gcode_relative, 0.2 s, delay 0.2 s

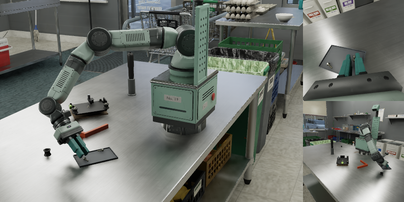R 211 453 33, -78 17 -61, 22 98 0, 15. Camera -629 1469 713, 44 -83 -35, -88 -47 -2

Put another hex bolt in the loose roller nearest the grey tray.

G91 G1 X-0.7 Y-0.6 Z-3.9
